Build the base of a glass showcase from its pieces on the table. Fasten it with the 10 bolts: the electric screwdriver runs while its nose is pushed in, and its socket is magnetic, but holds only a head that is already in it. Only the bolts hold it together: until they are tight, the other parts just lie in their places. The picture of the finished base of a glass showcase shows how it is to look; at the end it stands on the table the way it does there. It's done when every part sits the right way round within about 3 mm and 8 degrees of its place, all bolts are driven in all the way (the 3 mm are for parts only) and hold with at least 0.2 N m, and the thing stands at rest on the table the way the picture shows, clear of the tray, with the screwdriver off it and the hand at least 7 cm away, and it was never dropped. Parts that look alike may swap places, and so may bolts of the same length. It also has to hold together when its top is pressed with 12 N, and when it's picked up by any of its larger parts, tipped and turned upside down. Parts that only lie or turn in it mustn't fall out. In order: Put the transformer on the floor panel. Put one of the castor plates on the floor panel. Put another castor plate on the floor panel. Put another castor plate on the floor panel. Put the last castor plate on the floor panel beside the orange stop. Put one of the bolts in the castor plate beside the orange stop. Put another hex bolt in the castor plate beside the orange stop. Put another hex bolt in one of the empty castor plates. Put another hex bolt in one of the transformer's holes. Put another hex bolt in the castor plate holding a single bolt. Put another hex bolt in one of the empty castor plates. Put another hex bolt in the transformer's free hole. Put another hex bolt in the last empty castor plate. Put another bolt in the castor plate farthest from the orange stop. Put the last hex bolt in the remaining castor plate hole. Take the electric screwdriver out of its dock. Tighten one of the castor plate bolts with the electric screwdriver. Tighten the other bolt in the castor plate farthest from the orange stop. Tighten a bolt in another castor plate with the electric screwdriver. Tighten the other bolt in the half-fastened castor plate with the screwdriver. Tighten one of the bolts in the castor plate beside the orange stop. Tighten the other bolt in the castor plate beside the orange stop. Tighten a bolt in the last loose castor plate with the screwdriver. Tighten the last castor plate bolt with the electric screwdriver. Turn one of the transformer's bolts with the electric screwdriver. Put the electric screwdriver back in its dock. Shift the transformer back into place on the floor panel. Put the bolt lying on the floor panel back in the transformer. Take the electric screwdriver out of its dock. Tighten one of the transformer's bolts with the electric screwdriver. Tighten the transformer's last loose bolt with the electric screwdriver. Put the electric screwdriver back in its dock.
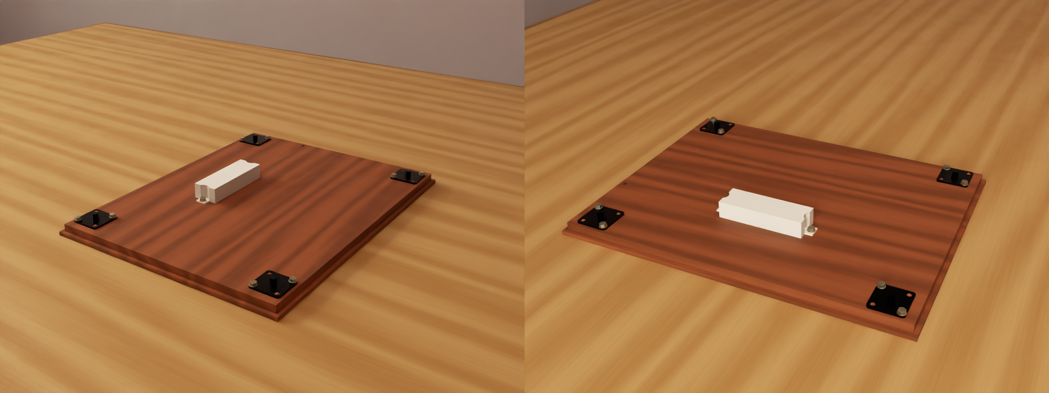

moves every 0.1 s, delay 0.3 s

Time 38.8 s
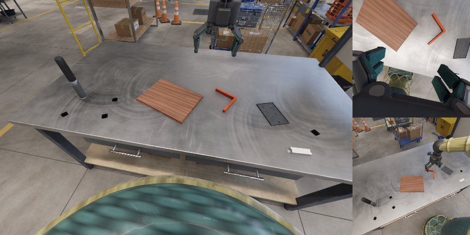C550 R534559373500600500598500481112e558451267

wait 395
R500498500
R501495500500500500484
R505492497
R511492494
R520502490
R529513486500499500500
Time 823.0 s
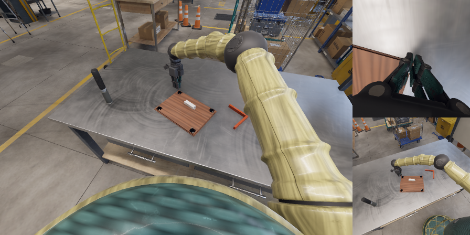C550 R502654450504600496565501576006e552551353

hold
hold
hold
hold
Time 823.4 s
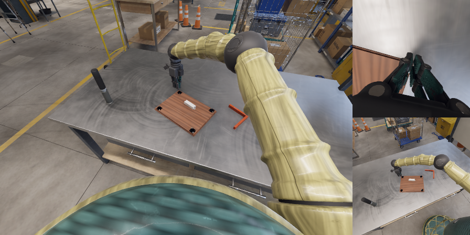C550 R502654450504600496565500576006e552551353

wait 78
R501499500
R501499499
R501500499
R501502499
R500505499
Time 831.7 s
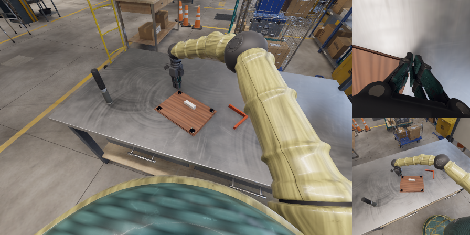C550 R502654450504600496565500576006e552551353

R500506500
R500505500500500499500
R500504500
R500504500
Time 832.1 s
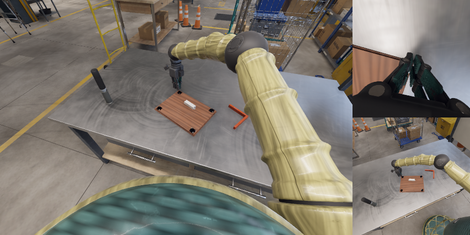C550 R502656450504600496565500576006e552551353

R501504500
hold
R500502499
hold
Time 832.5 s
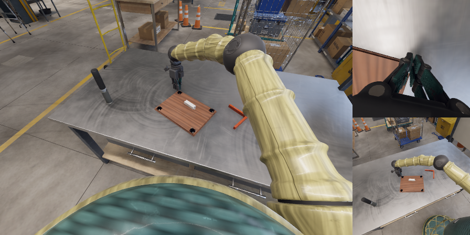C550 R503657450505600496565500576006e551553354

hold
hold
hold
hold
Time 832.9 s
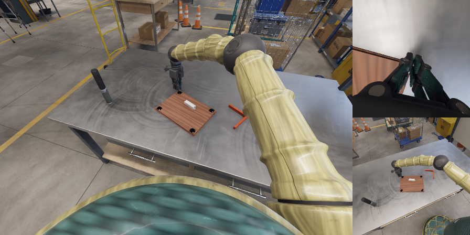C550 R503657450505600496565500576006e551553354

hold
hold
hold
hold
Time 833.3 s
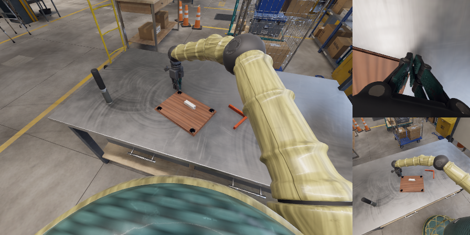C550 R503657450505600496565500576006e551553354

hold
hold
hold
hold
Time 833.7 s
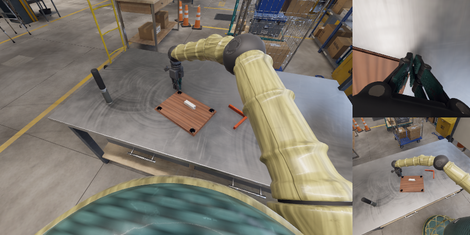C550 R503657450505600496565500576006e551553354

hold
hold
hold
hold
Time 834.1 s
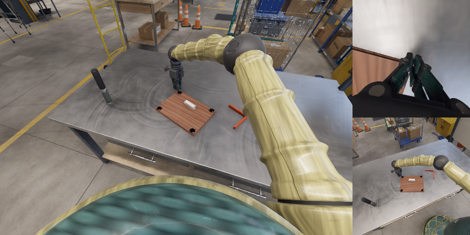C550 R503657450505600496565500576006e551553354

hold
hold
hold
hold
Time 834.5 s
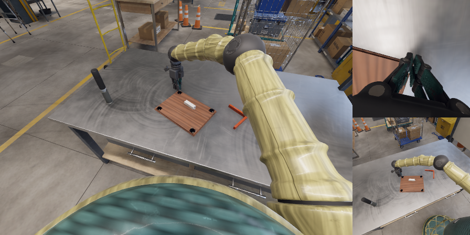C550 R503657450505600496565500576006e551553354

hold
hold
hold
hold
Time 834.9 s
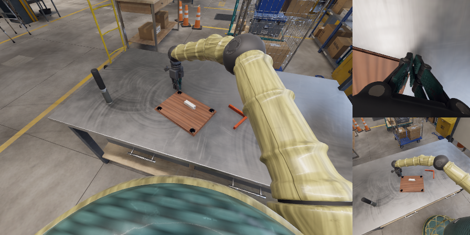C550 R503657450505600496565500576006e551553354

hold
hold
hold
hold
hold
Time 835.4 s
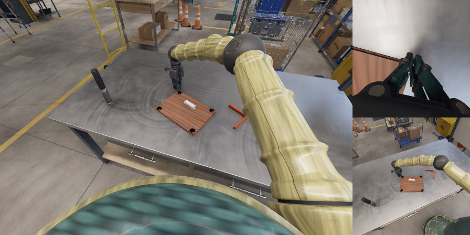C550 R503657450505600496565500576006e551553354

hold
hold
hold
hold
hold
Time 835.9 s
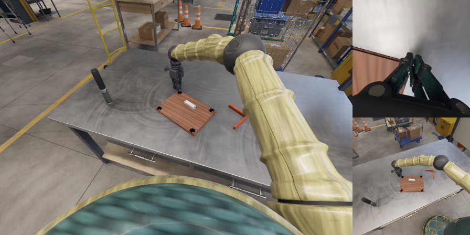C550 R503657450505600496565500576006e551553354

hold
R500502498
hold
hold
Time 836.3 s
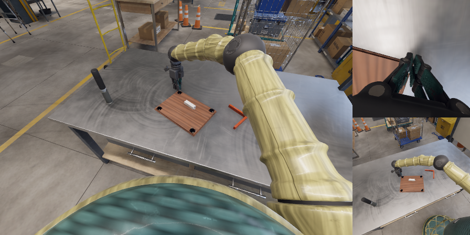C550 R503657450505600496565500576006e551553354

hold
hold
hold
hold
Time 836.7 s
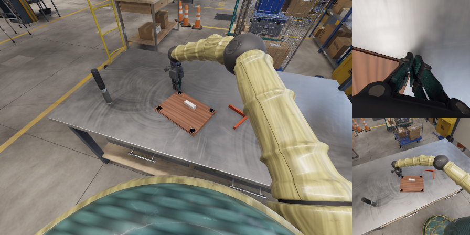C550 R503658449505600496565500576006e551553354

hold
hold
hold
hold
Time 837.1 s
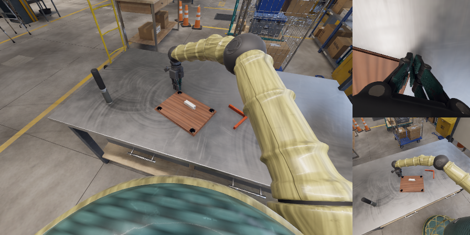C550 R503658449505600496565500576006e551553354

hold
hold
hold
hold
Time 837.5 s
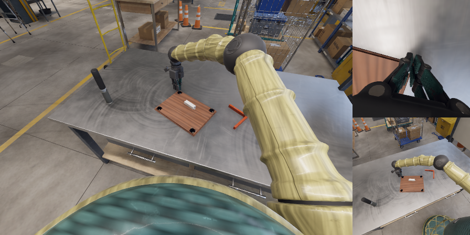C550 R503658449505600496565500576006e551553354

hold
hold
hold
hold
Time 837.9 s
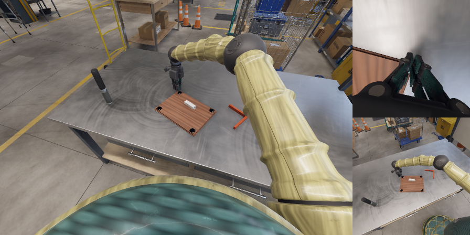C550 R503658449505600496565500576006e551553354

hold
hold
hold
hold
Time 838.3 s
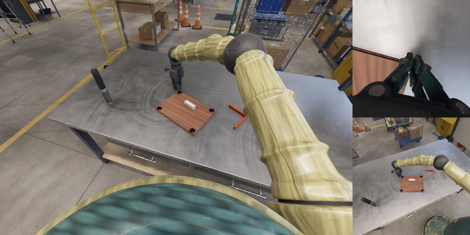C550 R503658449505600496565500576006e551553354

hold
hold
hold
hold
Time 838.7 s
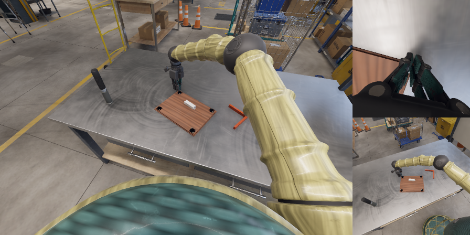C550 R503658449505600496565500576006e551553354

hold
hold
R500500499500500500514
R500500499500500500507
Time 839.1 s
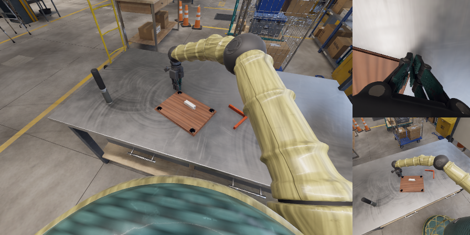C550 R503658449505600496565500576006e551553354

R500500500
hold
hold
hold
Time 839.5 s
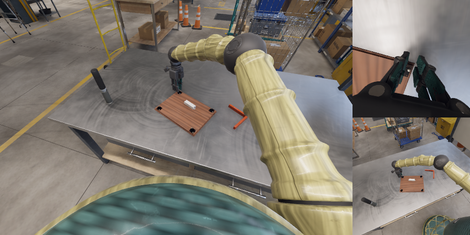C550 R503658449505600496565500576013e552552354

hold
hold
hold
hold
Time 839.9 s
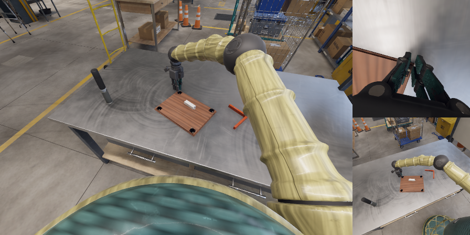C550 R503658449505600496565500576013e551553354

hold
hold
hold
hold
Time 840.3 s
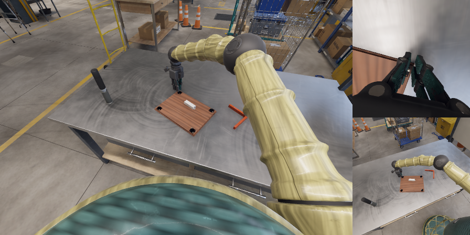C550 R503658449505600496565500576013e551553354

hold
hold
hold
hold
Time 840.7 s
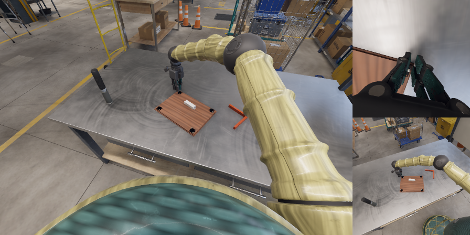C550 R503658449505600496565500576013e551553354

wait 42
R500496499
R500492499500500500540
R501483500500500500540
R503477500500500500540
R511477499500500500519
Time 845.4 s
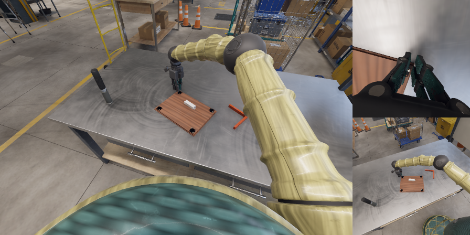C550 R503658449505600496565500576013e552552354

R520483496
R532490494e530484496
R541496491
R548498490
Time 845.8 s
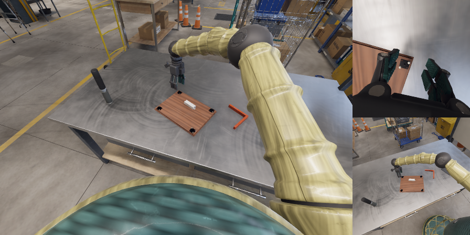C550 R505649449505600496565500576072e554546353

R548499490
R541499492
R533500494
R520500497e517499497
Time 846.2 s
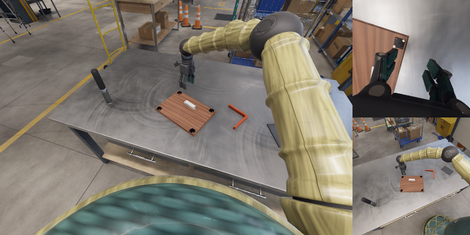C550 R522647446505600496565500576070e568539350

R510499498
hold
hold
hold
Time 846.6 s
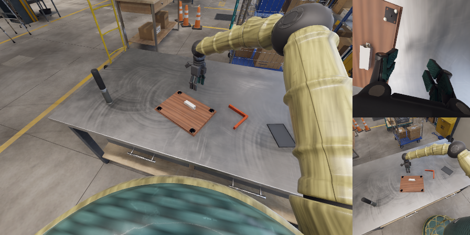C550 R536647443504600496565500576070e579535348

hold
hold
B500500501
R496499501 B500500508
R485500503500498500500 B500500520
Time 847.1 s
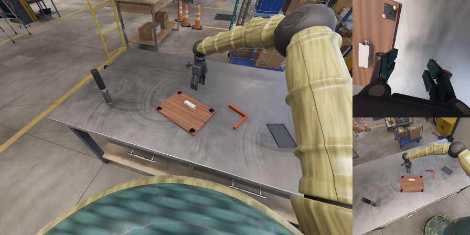C550 R537647443505600496565500576070e579535348

R468500505500496500500 B500500535
R456500505500495500500 B500500548
R453500504500494499500 B500500558
R458500503500494499500 B500500566
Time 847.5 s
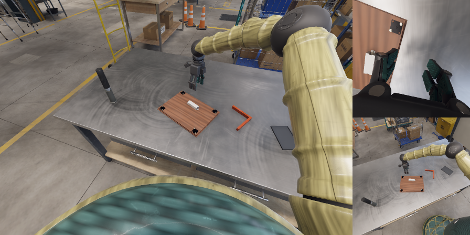C550 R532647444504600496564500577070e579536347

R465500502500496500500 B500500572
R473500501500497500500e484508503 B500500574
R483500500501498500500 B500500572
R496500500 B500500569
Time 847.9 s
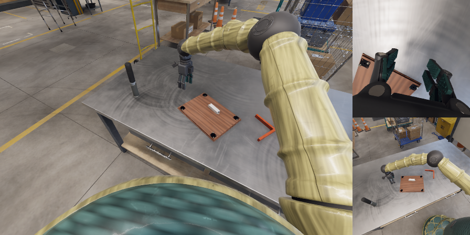C550 R514647445505600496557500582070e568539349

R507499500 B500500561
R519499499500502500500 B499500550
R531499498500504500500 B499500538
R538501496500505500500 B500500524
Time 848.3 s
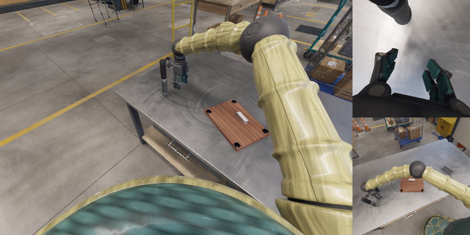C550 R509647446505600497555500583070e563542350

R544501495500506500500 B500500510
R546501494500506499500e532492493
R538499494500504499500
R523499496500502499500
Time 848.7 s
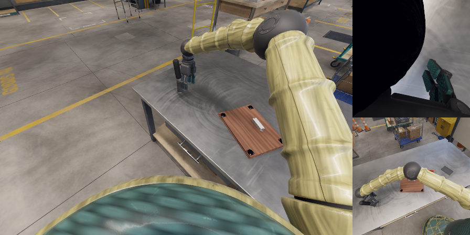C550 R523647445504600497560500580070e569539350

R512499498
R504499499499501500500
R502499500
hold
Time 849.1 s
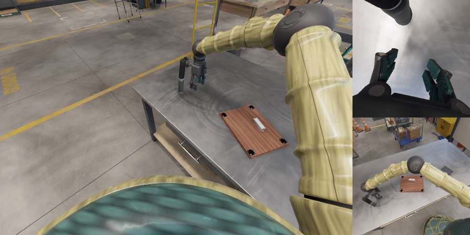C550 R536647443505600496565500576070e579535348

R499500500
hold
R500499500
hold
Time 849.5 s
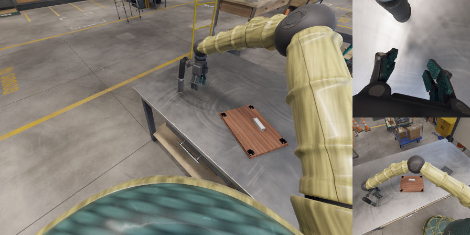C550 R537647443504600495565501576070e580535347

hold
R500500500
hold
hold
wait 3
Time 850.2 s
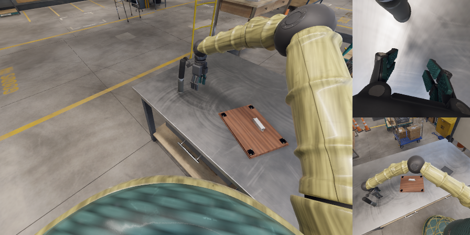C550 R537647443504600495565501576070e580535347

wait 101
R500497499
R500494499
R500482500
R500470500
R501461500
R501457500
R500455500e503480491
